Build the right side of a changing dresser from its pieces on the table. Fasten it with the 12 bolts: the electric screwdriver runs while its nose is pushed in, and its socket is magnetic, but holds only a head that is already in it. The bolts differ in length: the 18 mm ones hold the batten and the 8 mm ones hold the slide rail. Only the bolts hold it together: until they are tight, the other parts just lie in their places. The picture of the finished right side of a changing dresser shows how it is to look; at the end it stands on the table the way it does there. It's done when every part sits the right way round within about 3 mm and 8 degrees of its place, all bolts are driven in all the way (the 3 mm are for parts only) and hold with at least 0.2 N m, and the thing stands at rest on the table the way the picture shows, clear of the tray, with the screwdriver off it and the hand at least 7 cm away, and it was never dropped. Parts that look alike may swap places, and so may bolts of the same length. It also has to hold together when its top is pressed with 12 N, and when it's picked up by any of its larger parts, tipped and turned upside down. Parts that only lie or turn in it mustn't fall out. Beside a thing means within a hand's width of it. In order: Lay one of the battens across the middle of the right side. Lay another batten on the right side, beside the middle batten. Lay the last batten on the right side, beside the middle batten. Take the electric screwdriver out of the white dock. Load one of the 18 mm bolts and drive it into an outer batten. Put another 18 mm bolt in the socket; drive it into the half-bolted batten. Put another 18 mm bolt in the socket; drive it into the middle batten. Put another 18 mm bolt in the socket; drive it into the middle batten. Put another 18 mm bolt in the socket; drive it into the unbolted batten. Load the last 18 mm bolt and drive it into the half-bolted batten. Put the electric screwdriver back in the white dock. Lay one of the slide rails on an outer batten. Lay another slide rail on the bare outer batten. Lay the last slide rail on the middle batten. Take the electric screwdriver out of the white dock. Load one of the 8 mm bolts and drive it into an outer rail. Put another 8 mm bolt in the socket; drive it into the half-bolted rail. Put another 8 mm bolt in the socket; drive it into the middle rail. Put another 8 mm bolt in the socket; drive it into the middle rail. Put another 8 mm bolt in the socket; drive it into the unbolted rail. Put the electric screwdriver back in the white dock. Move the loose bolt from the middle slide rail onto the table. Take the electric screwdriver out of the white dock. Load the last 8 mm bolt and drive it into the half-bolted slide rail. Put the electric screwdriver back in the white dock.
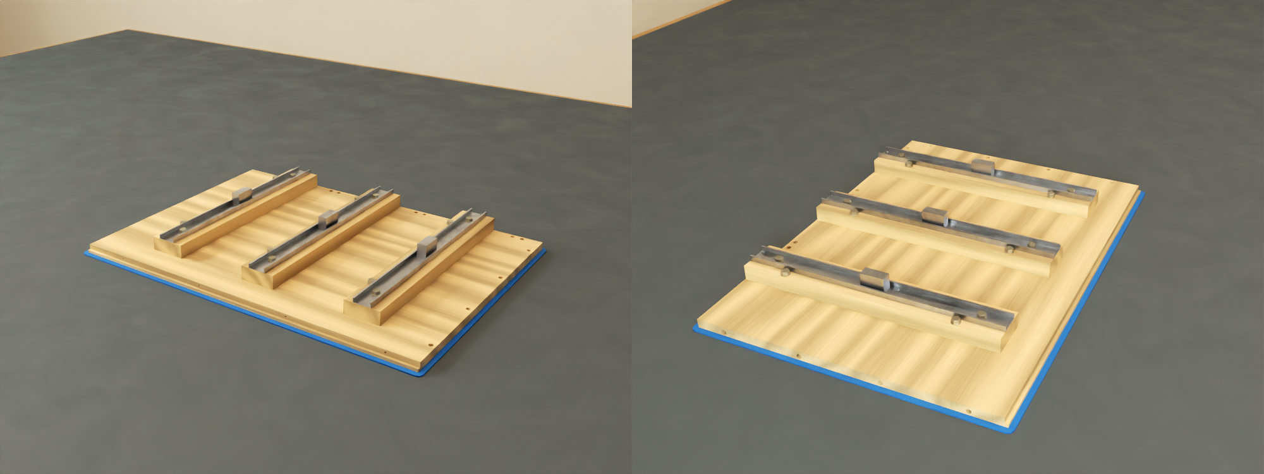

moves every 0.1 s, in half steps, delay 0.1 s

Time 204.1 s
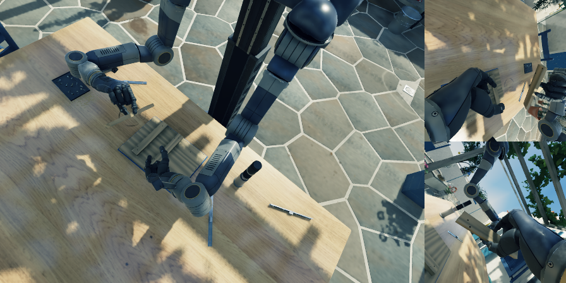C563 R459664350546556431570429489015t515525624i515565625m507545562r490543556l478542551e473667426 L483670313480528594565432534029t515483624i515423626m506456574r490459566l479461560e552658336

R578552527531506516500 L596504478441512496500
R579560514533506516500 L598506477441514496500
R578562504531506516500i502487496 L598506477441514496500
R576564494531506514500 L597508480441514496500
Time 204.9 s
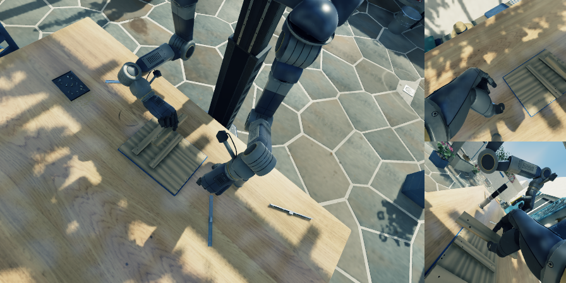C563 R491693351522591465581463454015t515525624i515564626m507545562r490543556l478542551e495672441 L527676300496593535572478566029t515483624i515423626m506456574r490459566l479461560e572668352

R555558442531508516500 L577510485450512497500
R546550428531508516500 L560506489463508497500
R537544419527508516500 L538504495478504497500
R525538423521506511500 L518502498490502497500
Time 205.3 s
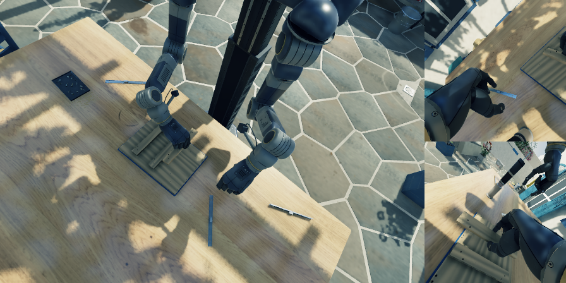C563 R502706338508599487581486443015t515525624i515564626m507545562r490543556l478542551e488671433 L543677296500600503576498565029t515483624i515423626m506456574r490459566l479461560e576671368

R517532434515504507500 L506500500
R510530456508502505500 L501498502500500500500
R503530478503502503500
R500522494
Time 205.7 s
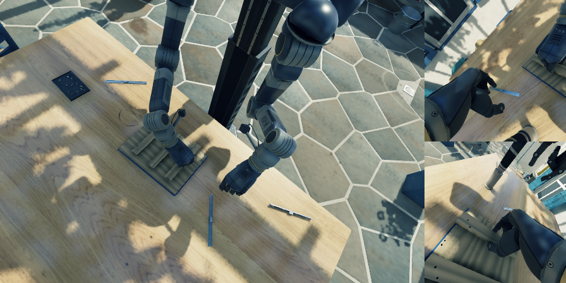C563 R506715326502600499580498440015t515525624i515564626m507545562r490543556l478542551e481667417 L544678295501600500576499565029t515483624i515423626m506456574r490459566l479461560e576672371

R498514501
hold
L501500502
hold
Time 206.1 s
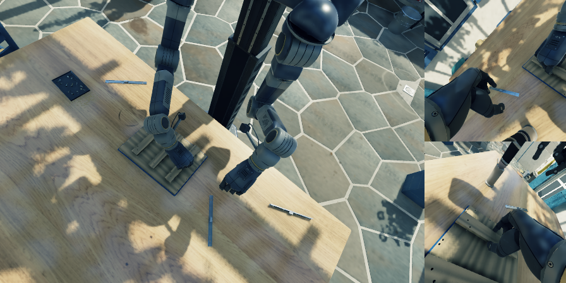C563 R505718325502600498580497440015t515525624i515564626m507545562r490543556l478542551e481666415 L544678295501600501576499565029t515483624i515423626m506456574r490459566l479461560e576672371

R501500502
hold
Rt502513497
hold
hold
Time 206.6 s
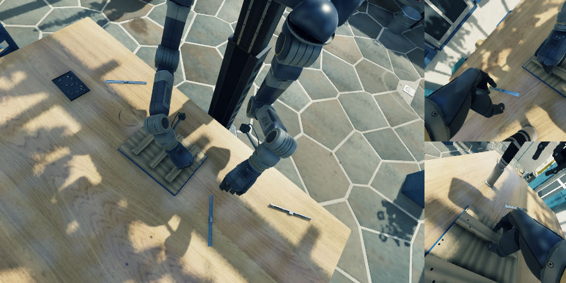C563 R505718325502600498580497440015t515525624i515564626m507545562r490543556l478542551e481666415 L544678295501600501576499565029t515483624i515423626m506456574r490459566l479461560e576672371

Rt501513497
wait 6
Rt500513497
hold
hold
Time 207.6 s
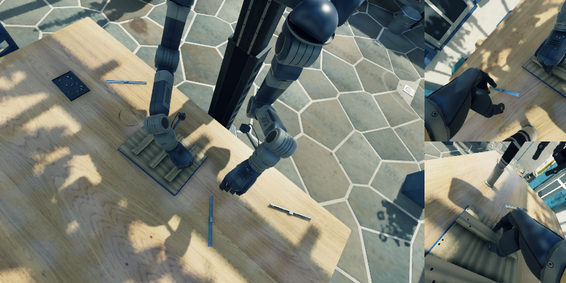C563 R505718325502600498580497440015t516525624i515564626m507545562r490543556l478542551e481666415 L544678295501600501576499565029t515483624i515423626m506456574r490459566l479461560e576672371

hold
hold
hold
hold
Rt501513497
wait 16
Ri502488497
hold
hold
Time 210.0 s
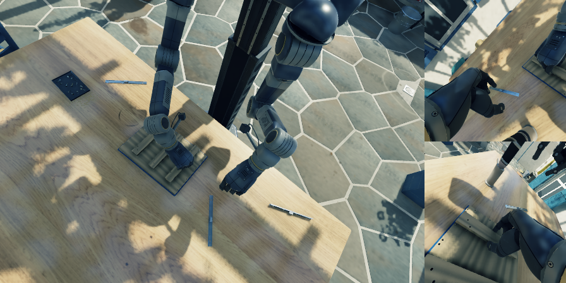C563 R505718325502600498580497440015t515525624i515564626m507545562r490543556l478542551e481666415 L544678295501600501576499565029t515483624i515423626m506456574r490459566l479461560e576672371

hold
hold
Ri502487496
hold
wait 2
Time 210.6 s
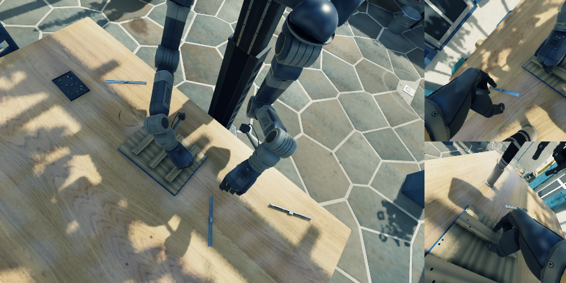C563 R505718325502600498580497440015t515525624i515564626m507545562r490543556l478542551e481666415 L544678295501600501576499565029t515483624i515423626m506456574r490459566l479461560e576672371

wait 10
Ri502488497
hold
hold
hold
Rt502513497
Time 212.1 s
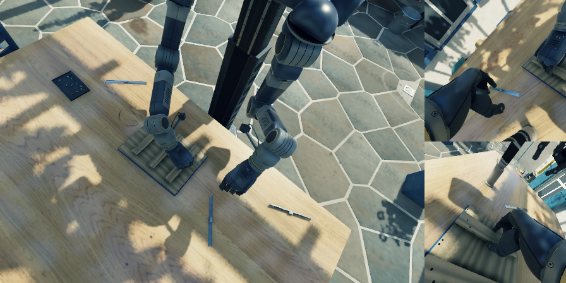C563 R505718325502600498580497440015t515525624i516565626m507545562r490543556l478542551e481666415 L544678295501600501576499565029t515483624i515423626m506456574r490459566l479461560e576672371

hold
hold
hold
hold
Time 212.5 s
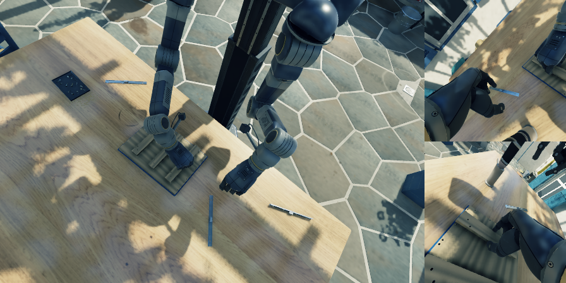C563 R505718325502600498580497440015t516525624i516565626m507545562r490543556l478542551e481666415 L544678295501600501576499565029t515483624i515423626m506456574r490459566l479461560e576672371

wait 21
R501502502498498501500
R503504501496496501500
R503506503494496502500
R501506504494496502500
R501506504496496501500
